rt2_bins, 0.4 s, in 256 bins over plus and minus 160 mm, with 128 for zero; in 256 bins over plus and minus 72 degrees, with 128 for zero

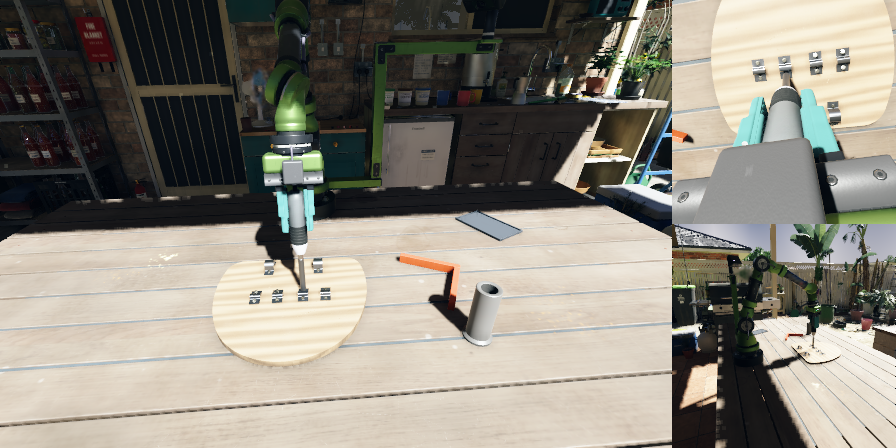R 417 -9 169, 17 0 -99, 4 -100 0, 32. Camera 906 29 422, -88 5 -47, 7 100 -2

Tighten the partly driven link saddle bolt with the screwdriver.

0 128 128 136 128 128 129 254
